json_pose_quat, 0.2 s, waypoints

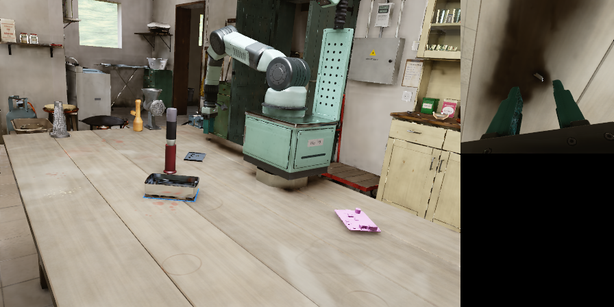R -60 -609 53, 0 0 -100, 86 51 0, 44. Camera 884 850 420, -58 -77 -27, -81 58 8
{"arm": {"position": [-0.060, -0.609, 0.053], "rotation": [0.000, 0.496, 0.869, -0.001], "gripper": 0.044}}

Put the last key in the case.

{"arm": {"position": [-0.061, -0.603, 0.048], "rotation": [0.001, 0.376, 0.927, -0.001], "gripper": 0.037}}
